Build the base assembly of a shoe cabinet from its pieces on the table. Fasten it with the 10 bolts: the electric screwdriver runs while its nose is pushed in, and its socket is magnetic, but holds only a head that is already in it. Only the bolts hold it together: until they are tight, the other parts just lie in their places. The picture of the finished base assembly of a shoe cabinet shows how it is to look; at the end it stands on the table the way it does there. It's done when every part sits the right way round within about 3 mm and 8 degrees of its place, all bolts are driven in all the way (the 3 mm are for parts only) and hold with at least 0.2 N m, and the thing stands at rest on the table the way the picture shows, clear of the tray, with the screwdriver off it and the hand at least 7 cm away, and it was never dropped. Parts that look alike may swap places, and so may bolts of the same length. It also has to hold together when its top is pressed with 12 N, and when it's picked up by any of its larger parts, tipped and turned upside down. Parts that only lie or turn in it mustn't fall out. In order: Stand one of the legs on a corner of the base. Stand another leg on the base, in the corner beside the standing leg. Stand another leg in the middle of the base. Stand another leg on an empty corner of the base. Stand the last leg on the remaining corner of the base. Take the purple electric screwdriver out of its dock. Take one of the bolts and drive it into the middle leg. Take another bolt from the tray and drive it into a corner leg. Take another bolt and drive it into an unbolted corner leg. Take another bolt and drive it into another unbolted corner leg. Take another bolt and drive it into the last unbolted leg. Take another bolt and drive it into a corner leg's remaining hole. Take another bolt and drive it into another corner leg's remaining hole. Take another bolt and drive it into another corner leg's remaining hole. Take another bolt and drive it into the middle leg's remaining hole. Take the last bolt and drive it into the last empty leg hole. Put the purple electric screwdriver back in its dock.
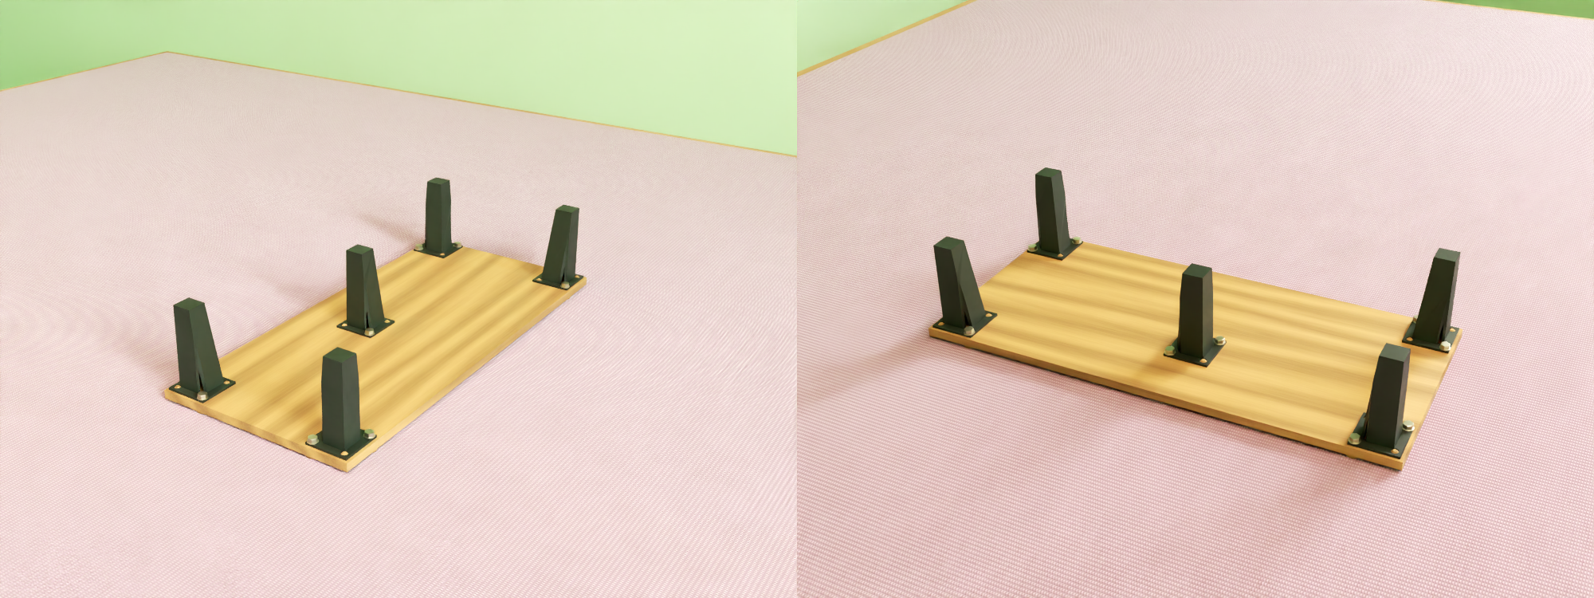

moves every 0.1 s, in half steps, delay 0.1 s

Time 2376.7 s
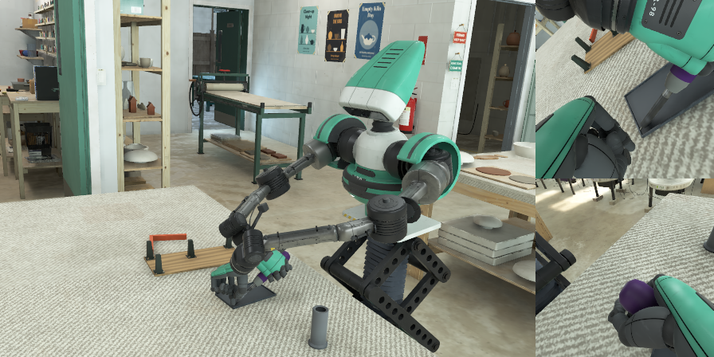C514 R521655586536578552571512431000t535563603i520535571m505536568r491533563l478532560e511605655 L486658546501600499562499421000t521456581i518452624m506457574r490460566l478461560e579591534

R510500492473520479500
R508500496479516485500
hold
R498498502504496504500
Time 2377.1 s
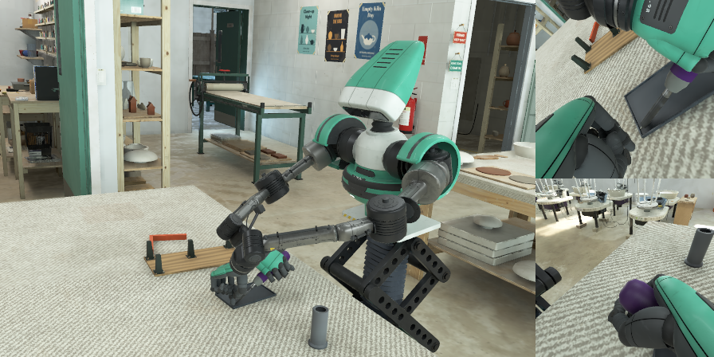C514 R524655584550579535564494423000t535563603i520535571m505536568r491533563l478532560e511610661 L486658546501600499562499421000t521456581i518452624m506457574r490460566l478461560e579591534

R494498506516488511500
R496498508518488513500
R502496508
R512498510500498506500
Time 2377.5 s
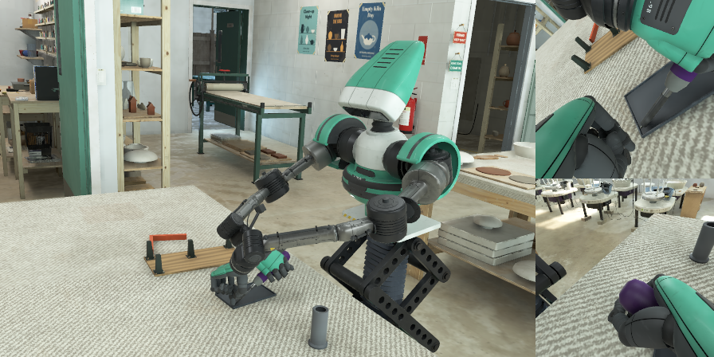C514 R523655585543579543568503427000t535563603i520535571m505536568r491533563l478532560e510608658 L486658546501600499562499421000t521456581i518452624m506457574r490460566l478461560e579591534

R521500515492498510500 L500498502
R523502517488500512500
R519500515488500512500e485506543
R510496510492500508500 Le498494498
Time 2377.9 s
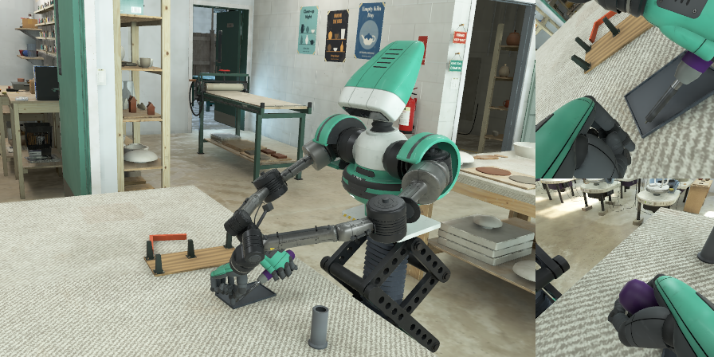C514 R526656588538583541568505427000t535563603i520535571m505536568r491533563l478532560e509610664 L486658546501600499562499421000t521456581i518452624m506457574r490460566l478461560e579591534

R504496504496500504500
hold
hold
hold
